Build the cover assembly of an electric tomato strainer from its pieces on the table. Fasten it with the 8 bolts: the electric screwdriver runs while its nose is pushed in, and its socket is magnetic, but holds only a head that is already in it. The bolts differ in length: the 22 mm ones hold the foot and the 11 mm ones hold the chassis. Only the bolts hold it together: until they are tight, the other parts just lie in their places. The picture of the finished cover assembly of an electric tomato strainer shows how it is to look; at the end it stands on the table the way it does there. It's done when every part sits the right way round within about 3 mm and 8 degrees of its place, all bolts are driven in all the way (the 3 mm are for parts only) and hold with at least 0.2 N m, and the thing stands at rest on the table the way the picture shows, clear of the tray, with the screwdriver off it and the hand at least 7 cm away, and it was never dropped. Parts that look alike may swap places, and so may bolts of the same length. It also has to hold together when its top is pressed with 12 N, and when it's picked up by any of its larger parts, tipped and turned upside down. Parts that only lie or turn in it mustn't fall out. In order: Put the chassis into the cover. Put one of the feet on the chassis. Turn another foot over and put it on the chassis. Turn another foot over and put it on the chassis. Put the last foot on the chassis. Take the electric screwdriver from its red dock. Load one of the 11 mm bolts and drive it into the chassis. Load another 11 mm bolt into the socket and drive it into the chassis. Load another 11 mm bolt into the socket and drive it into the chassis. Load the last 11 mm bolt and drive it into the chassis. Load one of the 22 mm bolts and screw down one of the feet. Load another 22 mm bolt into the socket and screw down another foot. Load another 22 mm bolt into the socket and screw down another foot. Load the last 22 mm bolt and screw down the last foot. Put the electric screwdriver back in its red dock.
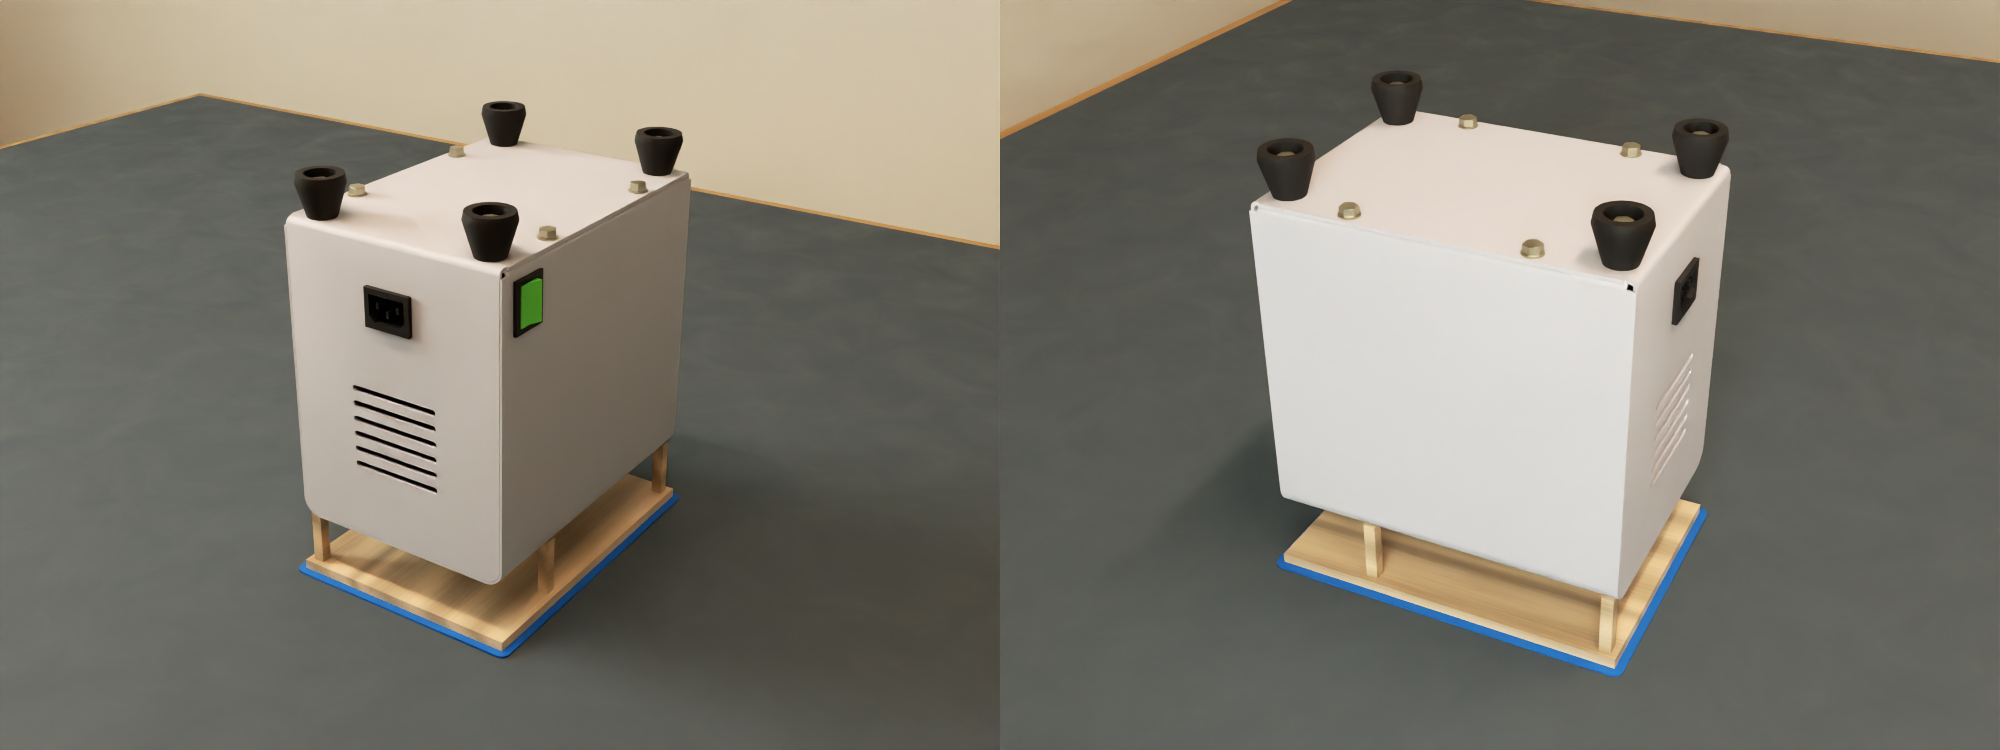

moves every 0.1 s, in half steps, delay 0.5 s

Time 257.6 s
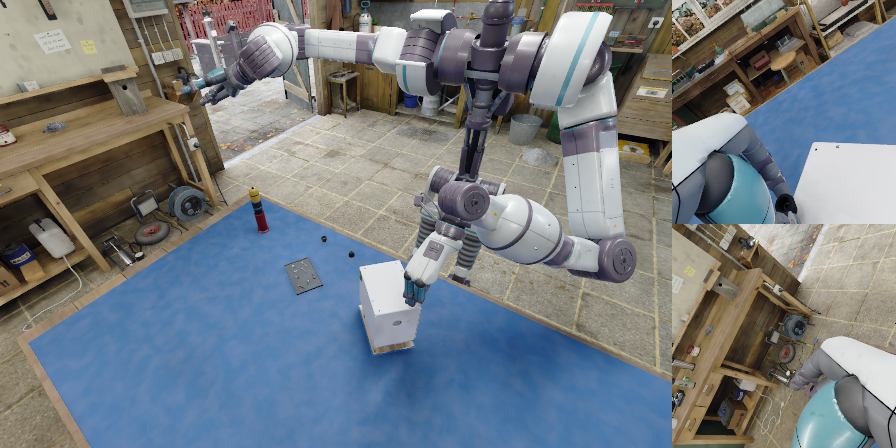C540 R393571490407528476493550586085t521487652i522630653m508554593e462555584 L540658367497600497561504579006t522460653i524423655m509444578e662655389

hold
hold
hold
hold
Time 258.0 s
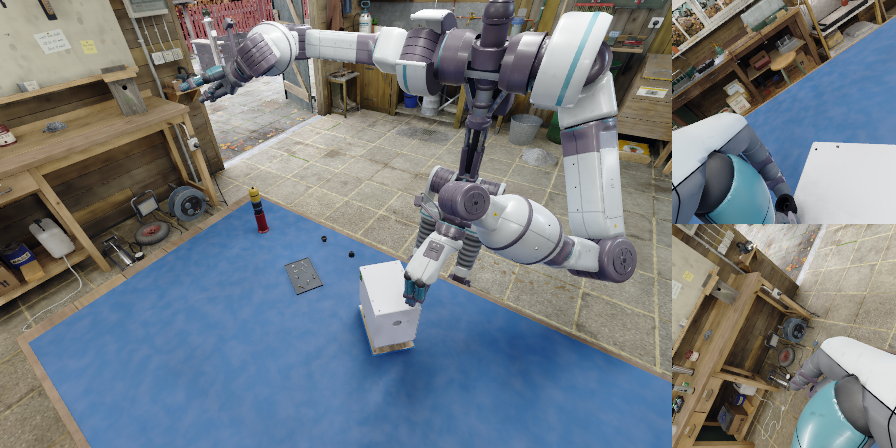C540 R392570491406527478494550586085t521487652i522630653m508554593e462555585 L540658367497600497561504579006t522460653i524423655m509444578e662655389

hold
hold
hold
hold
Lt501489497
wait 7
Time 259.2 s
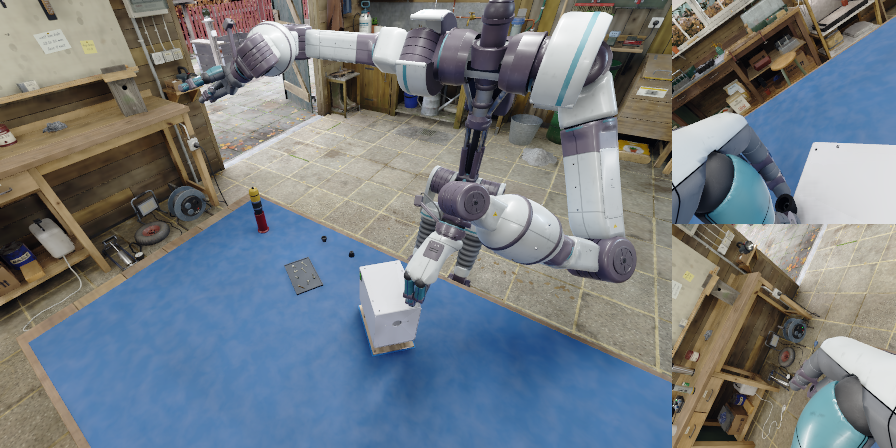C540 R392570491406527478494550586085t521487652i522630653m508554593e462555585 L540658367497600497561504579006t522460653i524423655m509444578e662655389

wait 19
Lt501489497
L500504500499500502500
L503512499497500503500
L503514499497500503500
L503512499
L501508498
hold
hold
hold
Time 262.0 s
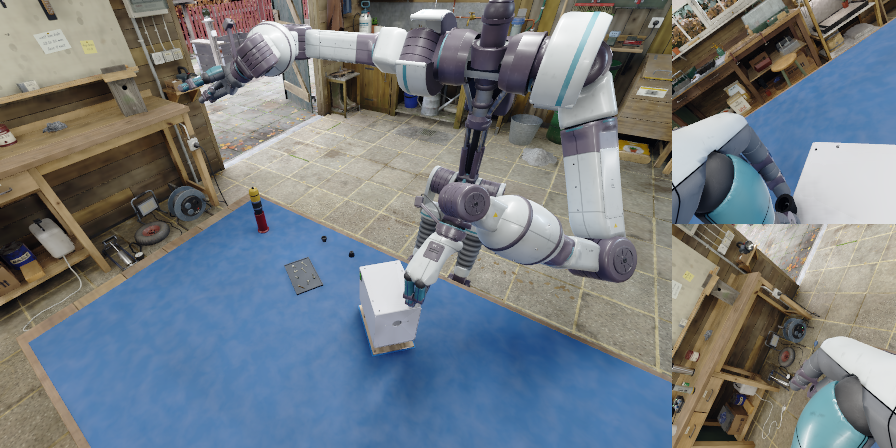C540 R392570491406527478494550586085t521487652i522630653m508554593e462555585 L541659366496600496561506579006t522460653i524423655m509444578e664656390

hold
hold
hold
hold
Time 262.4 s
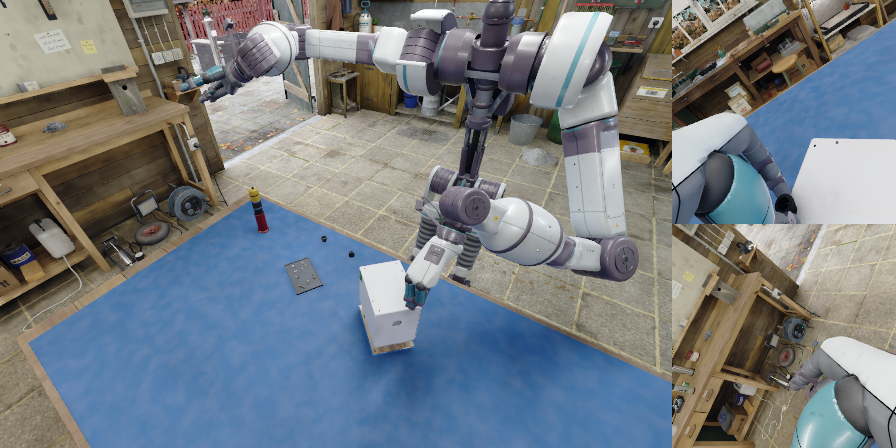C540 R392570491406527478494550586085t521487652i522630653m508554593e462555585 L541661366495600496561506579006t522460653i524423655m509444578e664656390

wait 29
Lt501491497i501508498
Lt500497499i500503499
Lt500501500i500499500
hold
Lt500501500
Lt500501500i500499500
Lt500503500i499498500
Lt500508500i499493500m500500502
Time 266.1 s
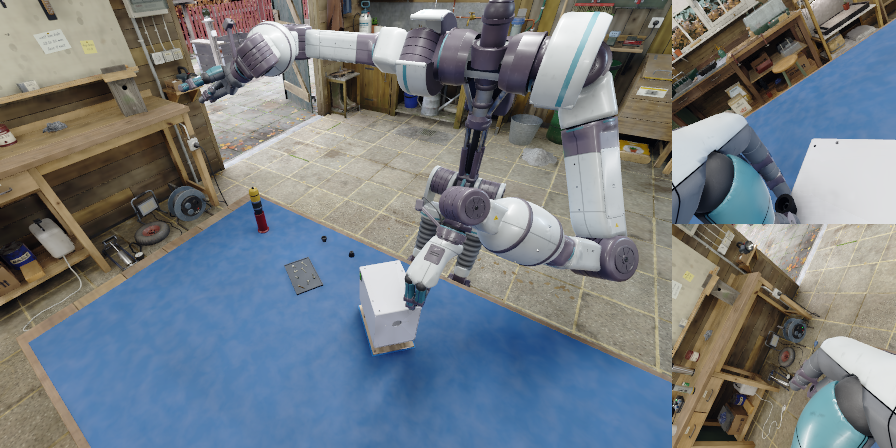C540 R392570491406527478494550586085t521487652i522630653m508554593e462555585 L541661366495600496561506579007t522461653i523422655m509444578e664656390

Lm500504505
Lt500505500i500496500m500500507
Lm500500507
Lm500500508
L500498500m500500506
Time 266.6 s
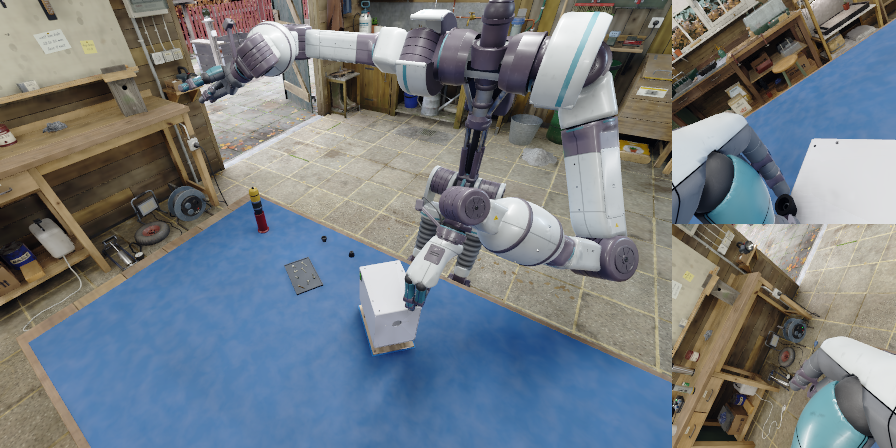C540 R392570491406527478494550586085t521487652i522630653m508554593e462555585 L541661366495600496561506579011t521463653i523419655m509444578e664656390

L500478500m500501504
L499452502500502500500m500500503
L500426506500508500500m500500502
L503414511500514500500
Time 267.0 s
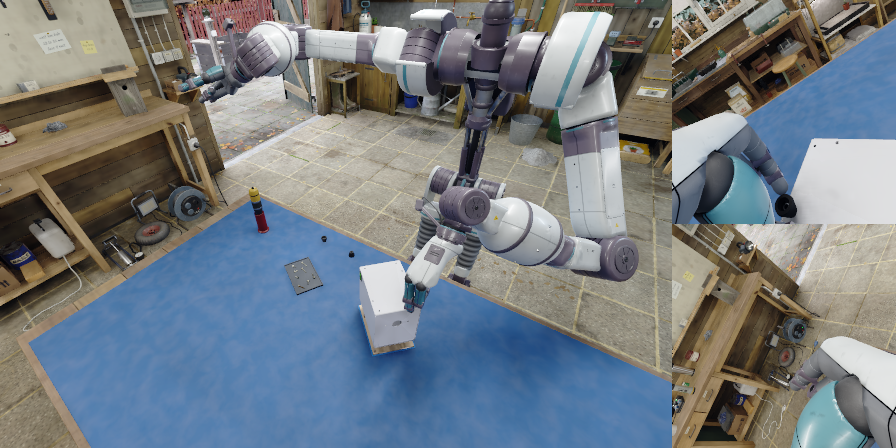C540 R392570491406527478494550586085t521487652i522630653m508554593e462555585 L541661366495600496561506579019t521469653i523414655m509445586e664656390

L505404512501520498500
L507398513501524498500e472458447
L507396517501526498500
L507400525501528498500
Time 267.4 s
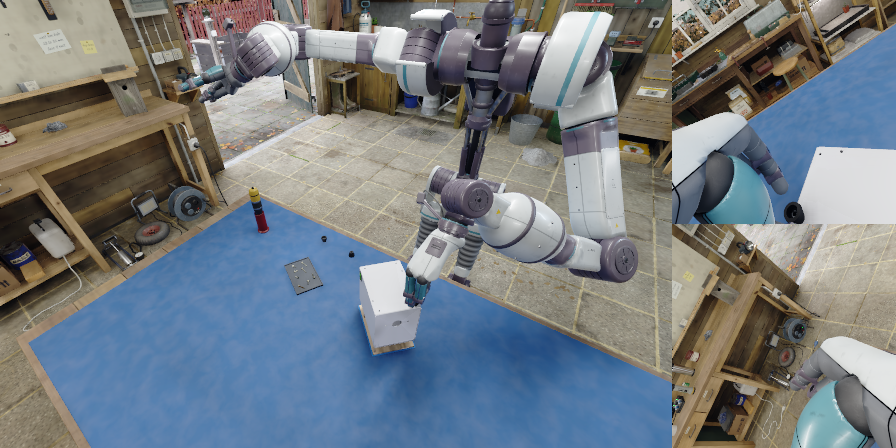C540 R392570491406527478494550586085t521487652i522630653m508554593e462555585 L541654366495600496562506578019t521470653i523414655m509446592e663655389

L499412537503532497500e467450446
L492420546503536497500e482422425
L486440552501536498500e492420431
L484464558503536499500
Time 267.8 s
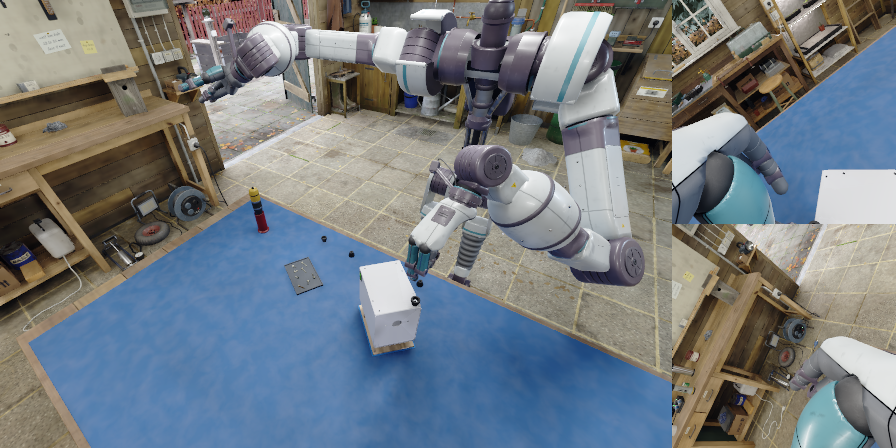C540 R392570491406527478494550586085t521487652i522630653m508554593e462555585 L542630370495600496575507566019t521470653i523414655m509446593e655646377

L484500564503536497500
L485530567503538499500
L497558562503536499500
L511574552503534499500
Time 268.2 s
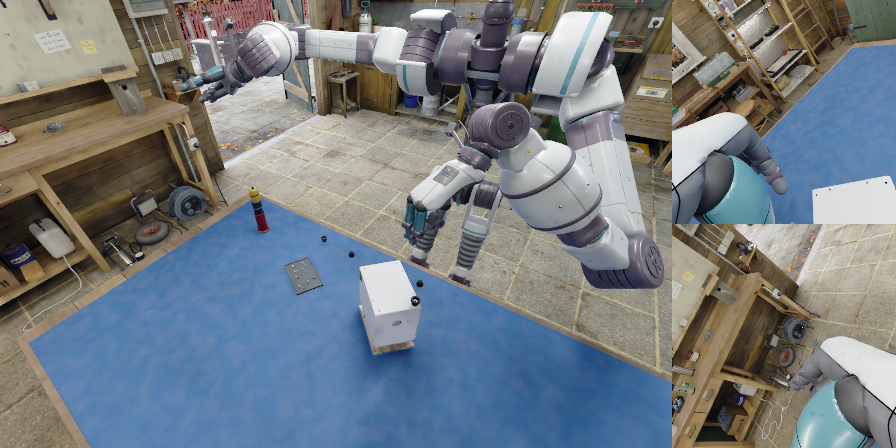C540 R392570491406527478494550586085t521487652i522630653m508554593e462555585 L541615378496600496587506549019t521470653i523414655m509446593e651637367

L522588543503532499500
L526596537503528499500
L527598534502524501500
L527596534502524501500
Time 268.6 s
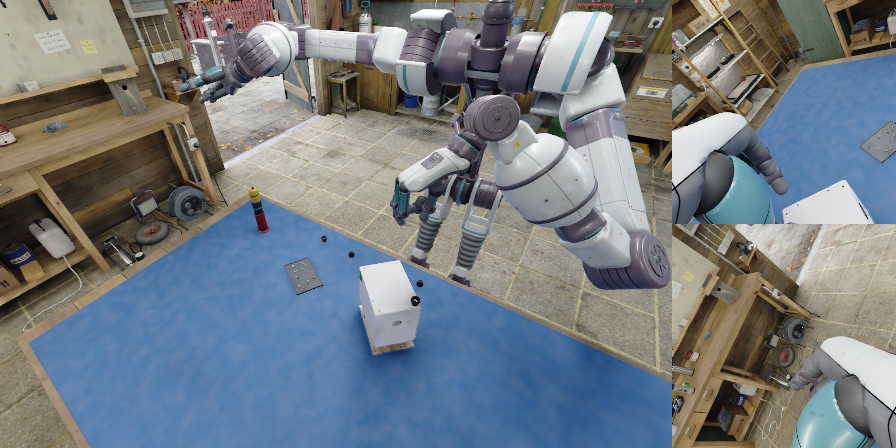C540 R392570491406527478494550586085t521487652i522630653m508554593e462555585 L538618393497600498598503521019t521470653i523414655m509446593e650634365

L526596531501524498500
L522596530501524498500
L525594527502524501500
L530592524502522501500
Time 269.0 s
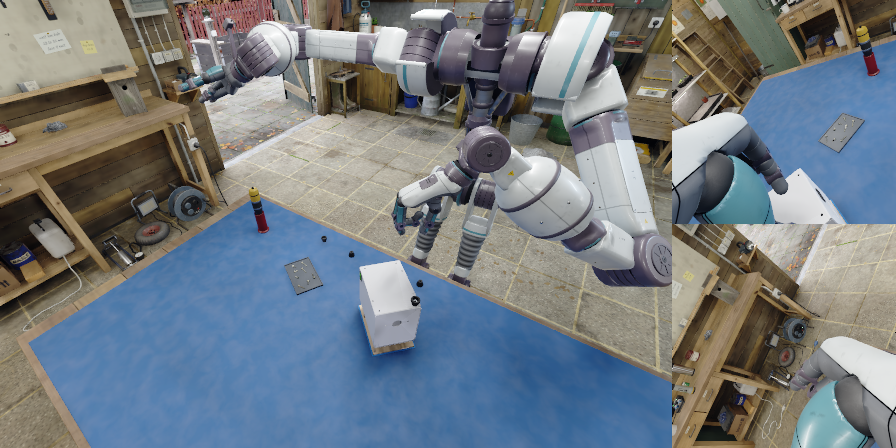C540 R392570491406527478494550586085t521487652i522630653m508554593e462555585 L543635401498600499600502501019t521470653i523414655m509446593e661639370

L530590526500522500500
L529592528501524498500
L526594529501524498500
L525594529501522498500
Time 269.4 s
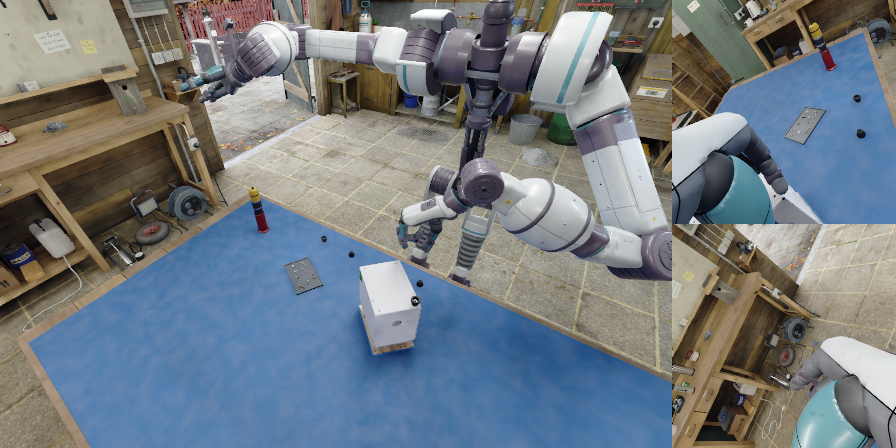C540 R392570491406527478494550586085t521487652i522630653m508554593e462555585 L548656407499600499599501483019t521470653i523414655m509446593e675643377

L523590526500520500500
L519582519500516500500
L514568509
L506550502
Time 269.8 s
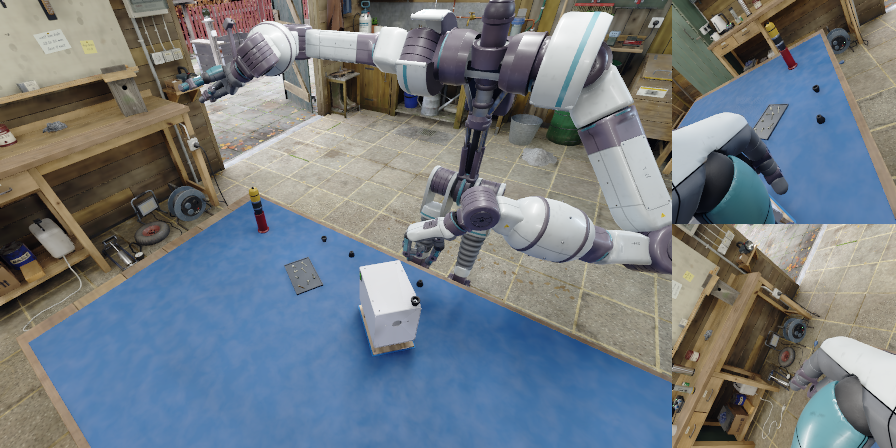C540 R392570491406527478494550586085t521487652i522630653m508554593e462555585 L555678414499600500593500465019t521470653i523414655m509446593e688644383

L502526501
hold
L500500500500502500500
hold
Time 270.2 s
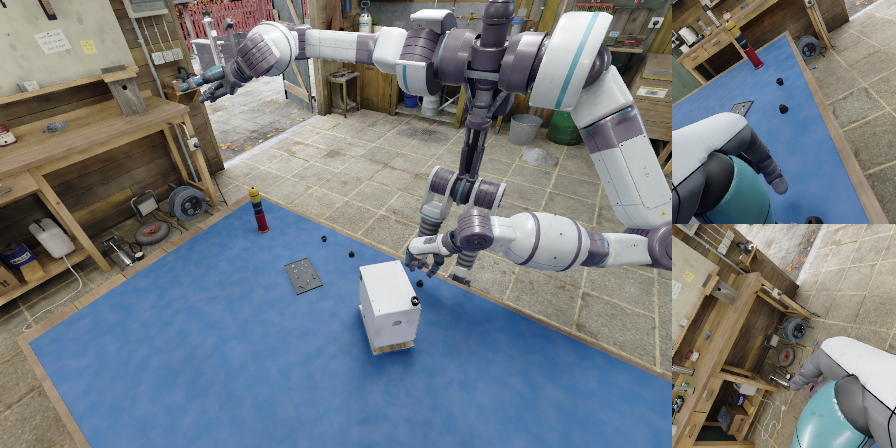C540 R392570491406527478494550586085t521487652i522630653m508554593e462555585 L559696418500600500589500454019t521470653i523414655m509446593e692645387

hold
hold
hold
hold
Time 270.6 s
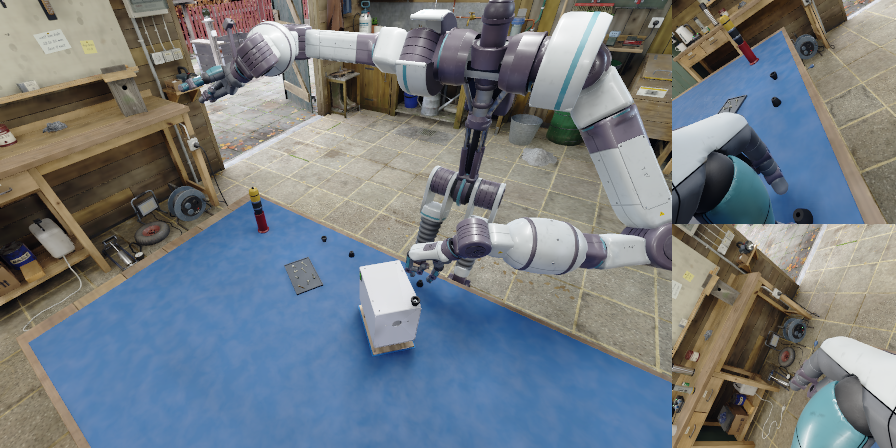C540 R392570491406527478494550586085t521487652i522630653m508554593e462555585 L559699418500600500589500454019t521470653i523414655m509446593e693645388

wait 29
L502514501
L503532503
L505536504
R500500500 L504530499
L503518499
hold
hold
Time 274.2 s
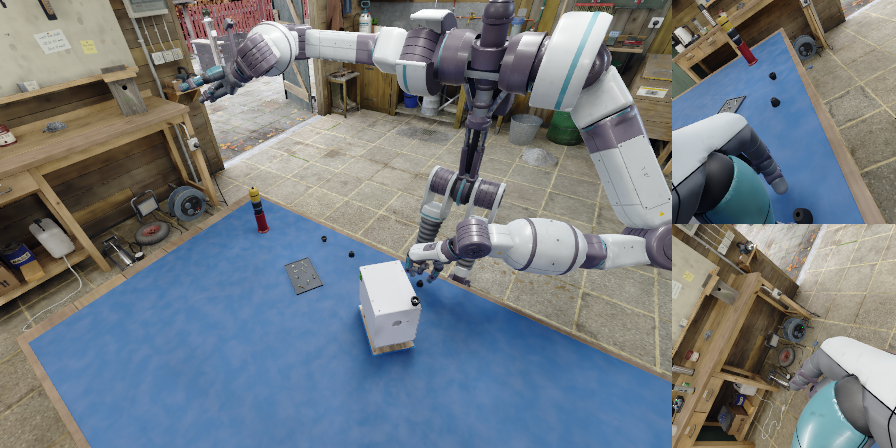C540 R392570491406527478494550586085t521487652i522630653m508554593e462555585 L560700418500600500589500454019t521470653i523414655m509446593e693645388

Lt500499500i500501500
Lt500496500i500505500
Lt500492500i500508500
Lt500490500i501511500
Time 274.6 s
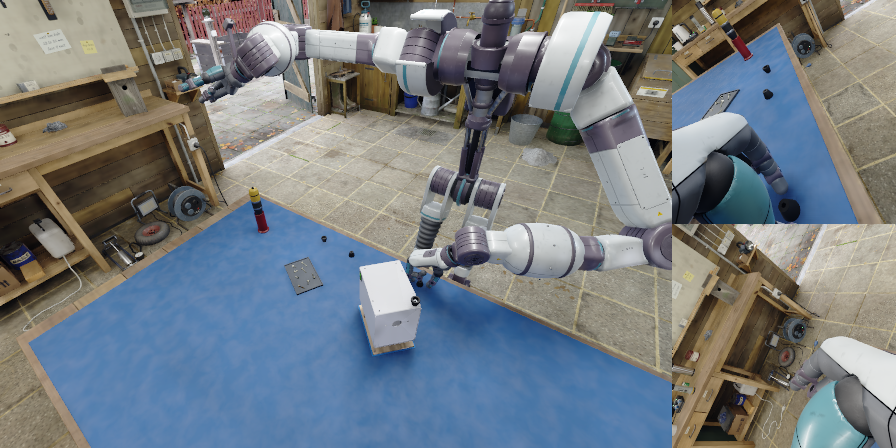C540 R392570491406527478494550586085t521487652i522630653m508554593e462555585 L560707418500600500589500454019t521470653i523414655m509446593e694646390

Lt500490500i501506500
Lt500497500i501506500
Lt500501500i500502500
Lt501497499i501507498m500500499
Lt501492497i501510496m500501496
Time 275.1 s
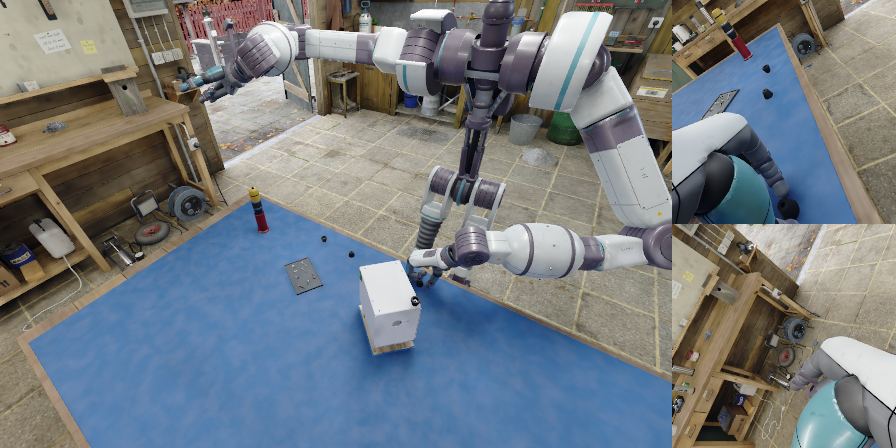C540 R392570491406527478494550586085t521487652i522630653m508554593e462555585 L560707418500600500589500454009t521463653i523421655m509446593e694646390

Lt501489496i502511496
Lt501489497m500500496
Lt501488497m500500496
Li501510497m500500496
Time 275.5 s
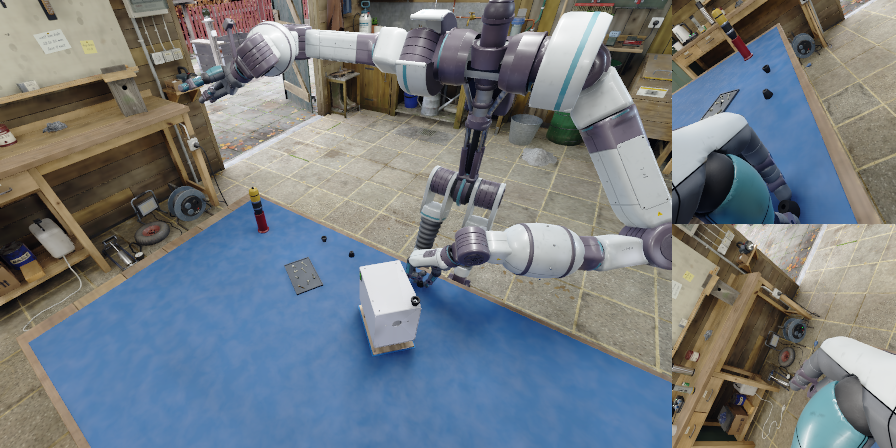C540 R392570491406527478494550586085t521487652i522630653m508554593e462555585 L560707418500600500589500454005t521461653i524425656m509446593e694646390

Lm500500496
Lt502489497m500500496
Lm500500496
Lm500500496
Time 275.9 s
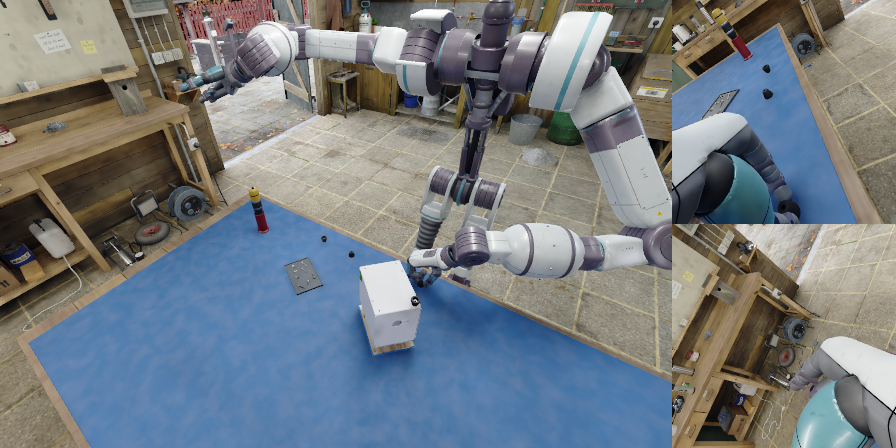C540 R392570491406527478494550586085t521487652i522630653m508554593e462555585 L560707418500600500589500454003t521460653i524427654m509446588e694646390

Lm500499497
hold
Lm500498498
hold
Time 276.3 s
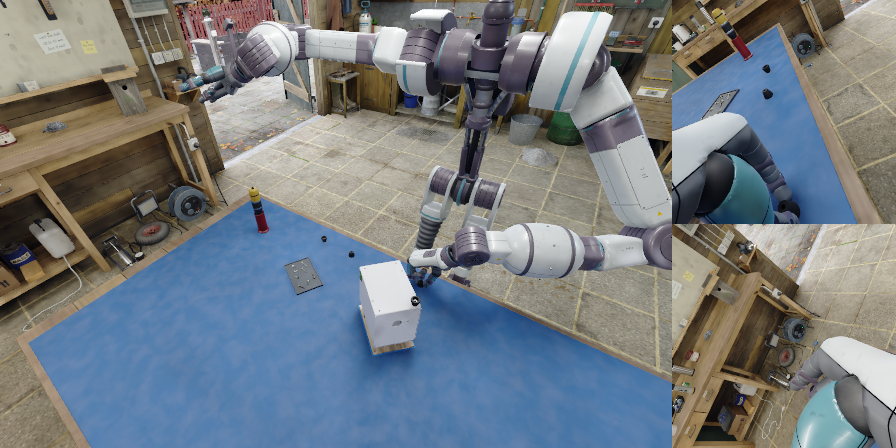C540 R392570491406527478494550586085t521487652i522630653m508554593e462555585 L560707418500600500589500454002t521459653i524426654m509446583e694646390

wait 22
Lt503489497
hold
hold
hold
Lt501489497
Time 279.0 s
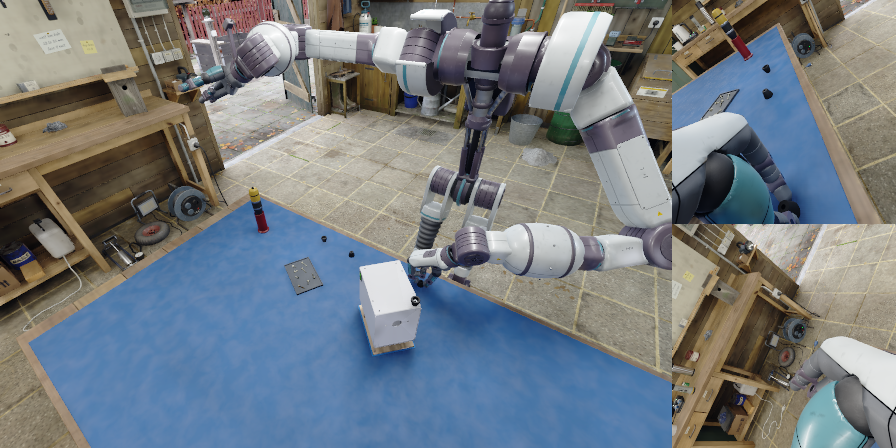C540 R392570491406527478494550586085t521487652i522630653m508554593e462555585 L560707418500600500589500454004t521459653i524426654m509444578e694646390

hold
hold
hold
hold
